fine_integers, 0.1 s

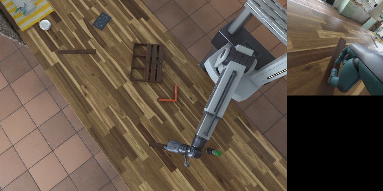R 649 180 67, 1 1 -100, 60 -80 -1, 0, tips 17 33 104, 19 62 105, 7 32 70, -8 29 64, -17 31 56. Base. Camera 726 7 1434, -12 -17 -98, -78 62 -2
64863,17987,6657,-29715,-9866,-157,0,1740,3333,10392,1853,6158,10473,687,3246,6995,-763,2891,6389,-1677,3082,5628,0,0,0

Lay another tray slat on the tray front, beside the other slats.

63020,13110,7310,-30309,-7987,-11,0,1748,3578,10154,1943,5619,10229,685,3227,7070,-798,2867,6344,-1608,3082,5674,1,0,0
